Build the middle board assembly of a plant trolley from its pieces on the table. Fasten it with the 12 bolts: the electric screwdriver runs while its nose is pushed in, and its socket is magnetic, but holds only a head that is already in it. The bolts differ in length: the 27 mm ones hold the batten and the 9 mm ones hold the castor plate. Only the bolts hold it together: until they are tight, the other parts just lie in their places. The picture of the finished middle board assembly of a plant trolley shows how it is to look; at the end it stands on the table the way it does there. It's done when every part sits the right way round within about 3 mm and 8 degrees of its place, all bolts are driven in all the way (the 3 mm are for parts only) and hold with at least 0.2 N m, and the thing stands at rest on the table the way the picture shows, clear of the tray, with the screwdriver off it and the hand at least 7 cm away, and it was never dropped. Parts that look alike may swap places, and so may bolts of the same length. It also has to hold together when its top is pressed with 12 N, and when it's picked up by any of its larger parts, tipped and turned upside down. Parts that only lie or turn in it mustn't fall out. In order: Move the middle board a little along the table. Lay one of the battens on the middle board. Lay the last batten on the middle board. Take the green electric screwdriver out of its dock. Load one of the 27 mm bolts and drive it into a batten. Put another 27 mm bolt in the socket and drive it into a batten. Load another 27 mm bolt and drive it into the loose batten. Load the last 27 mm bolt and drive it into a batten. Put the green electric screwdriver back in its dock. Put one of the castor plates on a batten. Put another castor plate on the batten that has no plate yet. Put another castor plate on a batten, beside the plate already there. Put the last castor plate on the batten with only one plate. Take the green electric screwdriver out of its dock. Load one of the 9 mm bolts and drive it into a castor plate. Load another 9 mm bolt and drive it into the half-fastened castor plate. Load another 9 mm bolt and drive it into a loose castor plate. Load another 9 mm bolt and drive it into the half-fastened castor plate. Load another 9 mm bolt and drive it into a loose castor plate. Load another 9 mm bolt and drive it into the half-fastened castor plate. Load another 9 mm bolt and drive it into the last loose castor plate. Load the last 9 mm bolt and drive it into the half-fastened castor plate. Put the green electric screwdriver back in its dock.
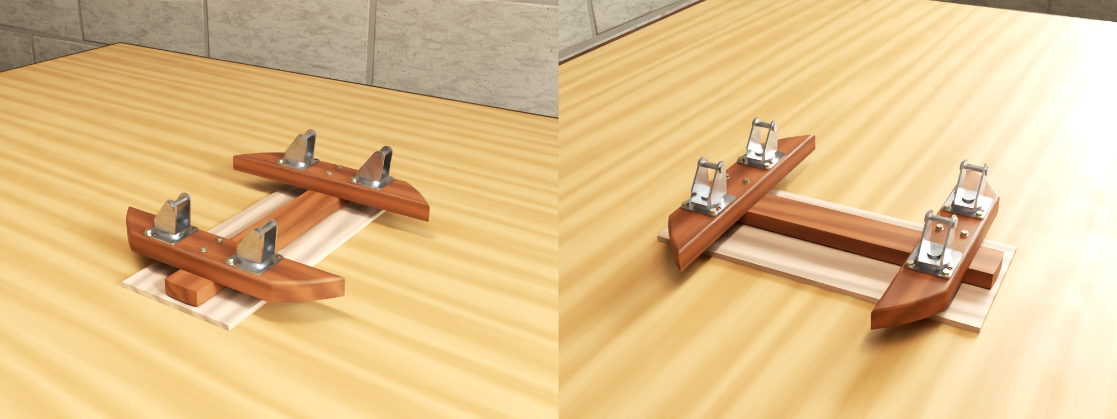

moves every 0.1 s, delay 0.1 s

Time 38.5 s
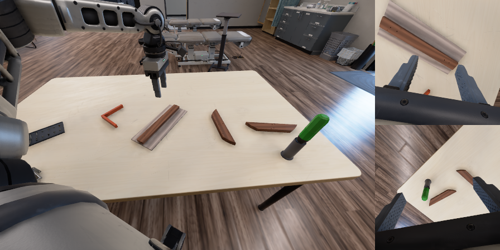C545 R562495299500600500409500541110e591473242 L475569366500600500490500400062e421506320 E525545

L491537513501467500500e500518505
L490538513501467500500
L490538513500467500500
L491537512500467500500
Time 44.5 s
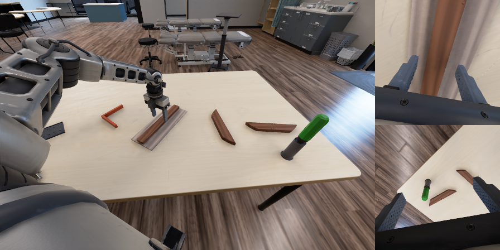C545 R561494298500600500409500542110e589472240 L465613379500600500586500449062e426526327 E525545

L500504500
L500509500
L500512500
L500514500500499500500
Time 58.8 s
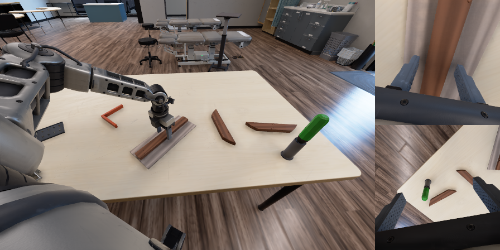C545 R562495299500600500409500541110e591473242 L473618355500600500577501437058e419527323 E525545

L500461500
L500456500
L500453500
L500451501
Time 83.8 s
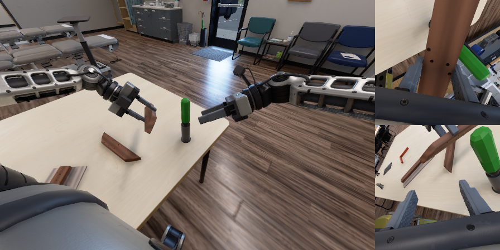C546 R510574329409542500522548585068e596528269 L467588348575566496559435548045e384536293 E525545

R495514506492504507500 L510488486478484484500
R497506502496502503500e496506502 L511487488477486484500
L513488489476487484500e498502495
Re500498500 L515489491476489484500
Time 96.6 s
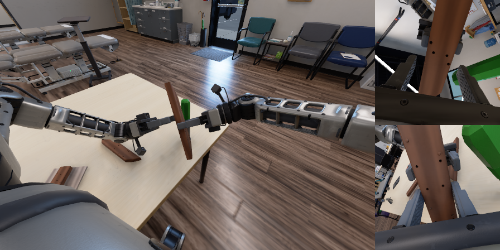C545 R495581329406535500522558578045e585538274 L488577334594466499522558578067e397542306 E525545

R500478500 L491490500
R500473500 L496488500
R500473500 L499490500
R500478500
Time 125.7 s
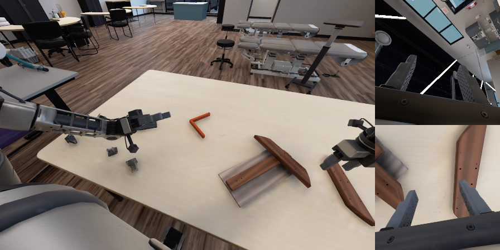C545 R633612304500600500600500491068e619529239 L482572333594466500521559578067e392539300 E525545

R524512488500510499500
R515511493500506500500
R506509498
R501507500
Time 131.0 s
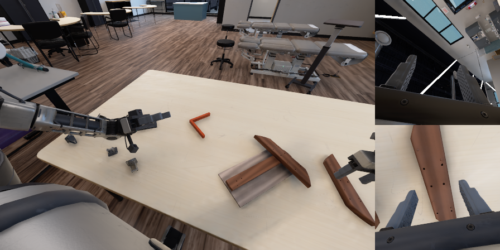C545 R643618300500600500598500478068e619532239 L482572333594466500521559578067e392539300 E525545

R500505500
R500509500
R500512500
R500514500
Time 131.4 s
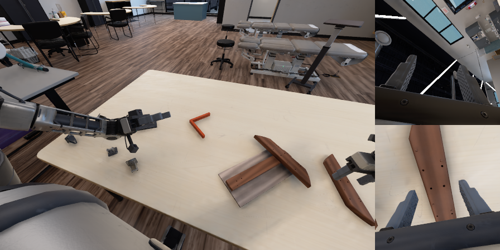C545 R643621300500600500598500478068e618535240 L482572333594466500521559578067e392539300 E525545

R500514500
R500511500
R500507500500501499500
hold
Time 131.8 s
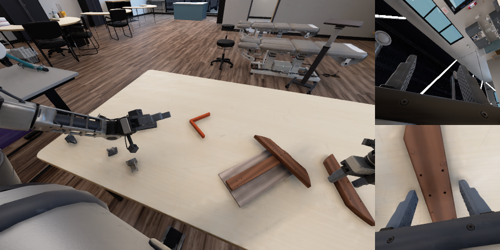C545 R643626300500600500597500478068e617537241 L482572333594466500521559578067e392539300 E525545

R500502500500500500460
R500501500500500500460
R500501500500500500460
R500501500500500500490
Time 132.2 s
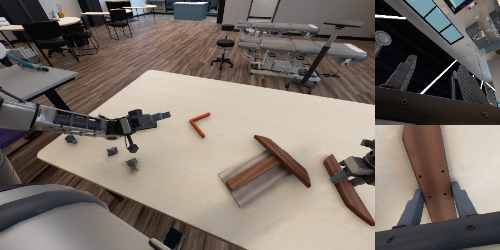C545 R643627300500600500597500478045e617538241 L482572333594466500521559578067e392539300 E525545

R500501500500500500490
R500501500500500500490
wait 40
R500497501
R500492501
R500483500
R498475499
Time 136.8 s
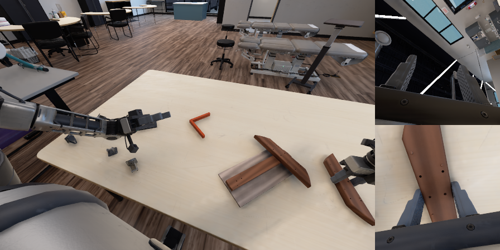C545 R642625300500600500597500478045e617537241 L482572333594466500521559578067e392539300 E525545

R492470500500498500500
R484468501500496500500
R473470501500494500500
R463475500500493501500
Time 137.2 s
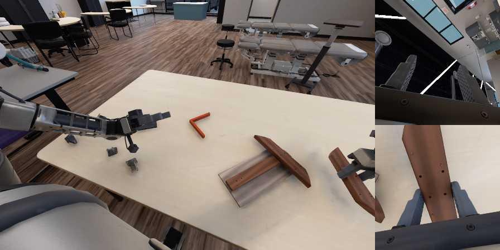C545 R639613300501600500598500480045e620529236 L482572333594466500521559578067e392539300 E525545

R455480500500491501500e502489491
R451483500500490500500 Le499502499
R448486501499490500500
R447489502500490501500
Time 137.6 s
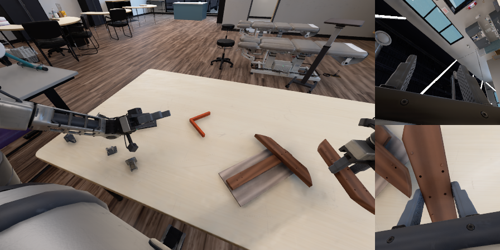C545 R620605298501600500600499495045e622523231 L484573332594466500521558578067e393541299 E525545

R447494501500489501500
R447495501500489500500
R445496501499489500500
R445498500499489501500
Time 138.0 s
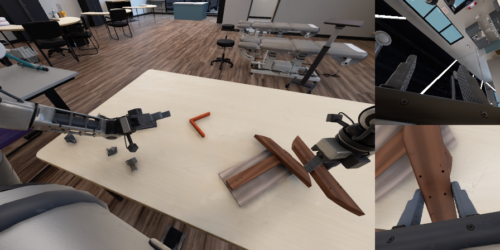C545 R598600300500600500600499509045e619518237 L482571333594466500521559578067e391539300 E525545

R446499500500489501500
R447500500500490500500
R447503501500490500500
R447507501500489501500
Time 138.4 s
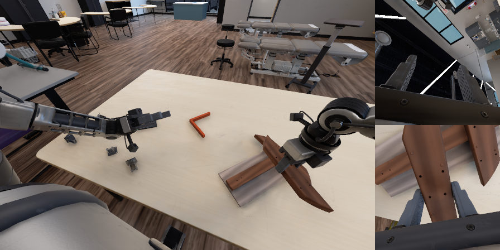C545 R574599300501600500597500525045e613517247 L482571333594466500521559578067e391539300 E525545

R451512501500490501500
R456516501500491500500
R467521500500493500500
R477523500500496501500e484511517
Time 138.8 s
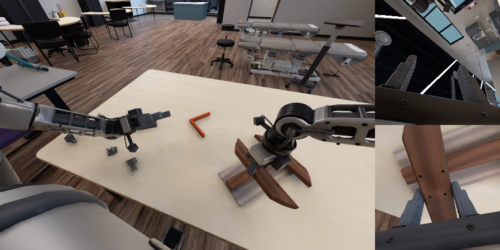C545 R553604301500600499592500539045e604520260 L482571333594466500521559578067e391539300 E525545

R488522500501498501500
R495520500
R500516500
R501511501
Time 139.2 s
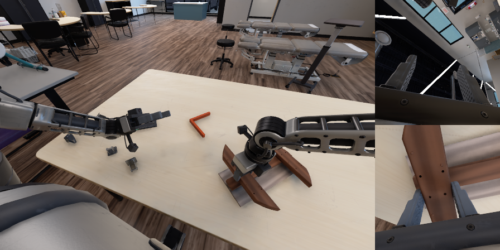C545 R546615300500600500590500543045e599525265 L482571333594466500521559578067e391538300 E525545

hold
R500501499
hold
R500500500
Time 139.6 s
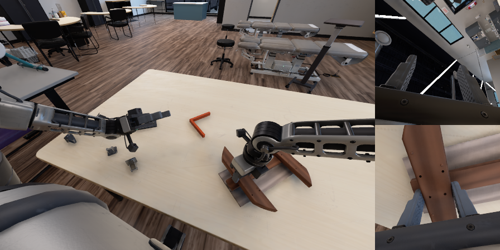C545 R547617301500600500590500543045e599526265 L482571333594466500521559578067e391538300 E525545

hold
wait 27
R500501500
R500502500
R500504500
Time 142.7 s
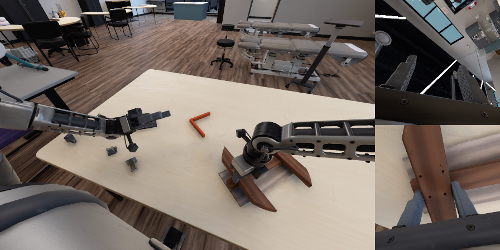C545 R547617301500600500590500543045e599527265 L482571333594466500521559578067e391538300 E525545

R500504500
R500504500
R500503500
hold
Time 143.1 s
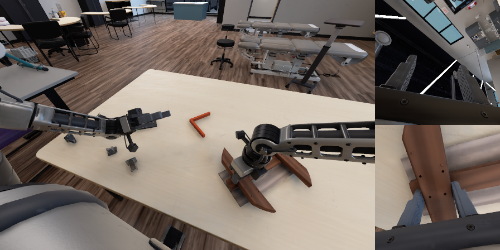C545 R547619301500600500590500543045e598528266 L482571333594466500521559578067e391538300 E525545

hold
R500500500
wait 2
R499500500
R500500500
hold
R500501500
R500502500
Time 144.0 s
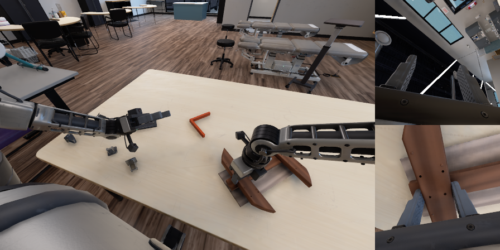C545 R547619301500600500590500543045e598528266 L482571333594466500521559578067e391538300 E525545

hold
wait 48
E494501
E472507
E440515
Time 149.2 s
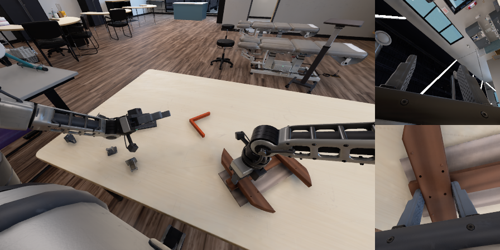C545 R547620301500600500590500543045e598528266 L482571333594466500521559578067e391538300 E524545

E407523
E387528
E384529
E401525
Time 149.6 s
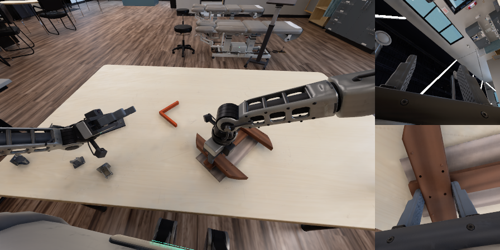C549 R527623311500600500576500565045e586531291 L456574326591466525500559581067e377542270 E502551

E433517
hold
hold
hold
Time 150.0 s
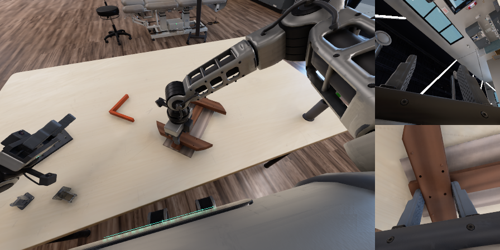C555 R489621313500600500544500590045e552529318 L418572298573466559468559574067e369540215 E486555

hold
hold
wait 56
R500501500500500500519
hold
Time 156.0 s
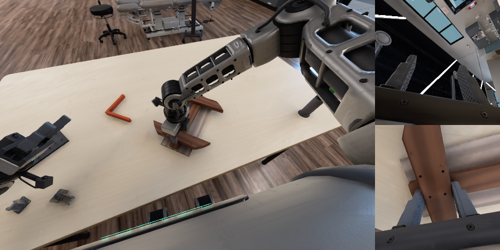C556 R487621313500600500541500591047e549529320 L417572296572466561465559573067e369540212 E485555

hold
hold
R499498500 L500500500501500501460
R500494500 L501501499503500503460
R500489500 L502502499507501506460
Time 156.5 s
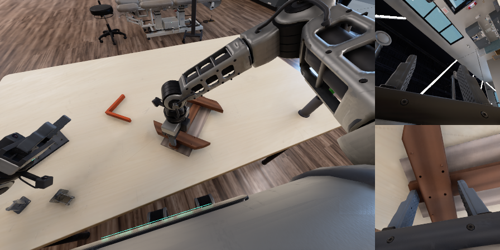C556 R487621313500600500541500591064e549529320 L417572296572466561465558574056e369540212 E485555

R501482501 L503503498512501510483
R504475502500501500500 L504505497517502515500
R512472503500503500500 L504506496521502518500
R522474505500506500494 L505507496523502520500
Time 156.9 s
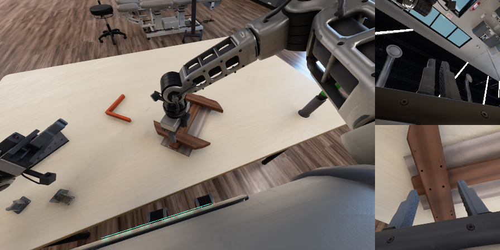C556 R488613313500600500542500591064e552525319 L418573295578468554459539582009e369540214 E485555

R533478508500510499500 L505509496524502521500
R542481510500512499500e542484490 L504509497524502522500
R547483511499513500500 L504509497524502521500
R549485511499514500500 L504509497525503521500
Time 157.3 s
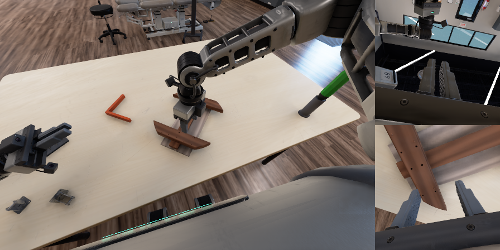C556 R504602317500600500555500583058e572517315 L420577293589479540457489590009e369541217 E485555

R551486512500515499500 L502511497525504520500
R551486512500515499500 L499511498525505519500
R550486512500514500500e544498471 L497513498525506519500
R550486512500514500500 L496513499525507518500
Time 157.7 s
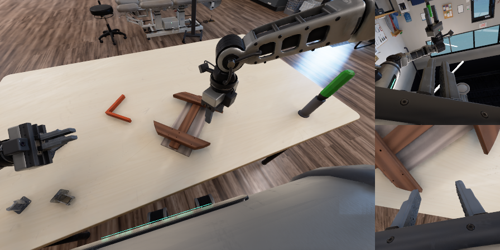C555 R527592326500600500571500571058e593512311 L425577296595492530470450581009e374537224 E485555

R549486512500515499500e539511468 L495514499526507517500e501498509
R550486512500515499500 L494514500526508517500
R551486513500514499500 L493515500526508517500
R550486513500514499500 L492515500526508517500
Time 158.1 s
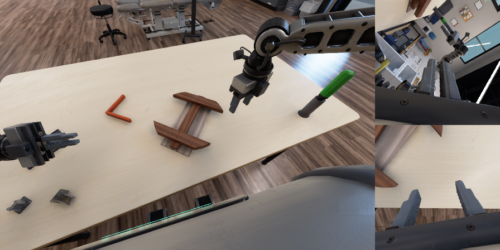C555 R549586332500600500584500554058e611515297 L423583296598509519496418557009e374536227 E485555

R550486512500514499500 L491515500525509517500
R550485512500515500500 L490515501525510517500
R550485512500515500500 L488515502525512516500
R550486512500514499500 L485515503525513516500
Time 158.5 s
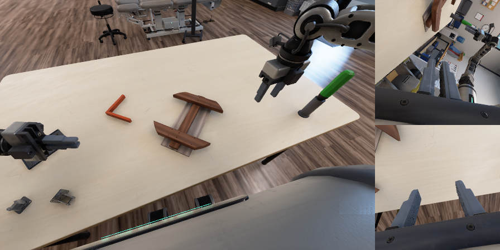C555 R574579338499600500595501532058e622522282 L418590296595530512528405516009e374537229 E485555

R550486512500514499500 L483515503524514516500
R550485513500515499500 L481514504523515516500
R550485513500515499500 L481514504523516516500e501496509
R550485513500514499500 L481514505523516515500
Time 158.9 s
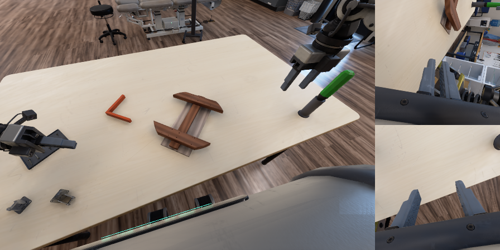C555 R593574342500600500599500513058e624524277 L412596298588547506547414480009e375537231 E485555

R551485513500514499500 L480514504522517515500
R550486512500514500500 L478514504522518516500
R550486512500514500500 L476512505521519516500
R550486512500514499500 L474511505519520515500
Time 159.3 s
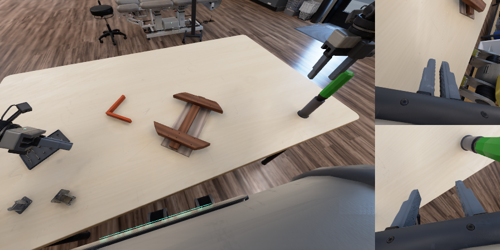C555 R614568348499600500600501492058e624524277 L403603299576564504554440441009e375536234 E485555

R546489512500514499500 L471510505517521515500
R540495510500512499500 L470509505516522516500
R530500508500509498500 L469508505516523516500
R520504507500506498500 L469507506516524516500
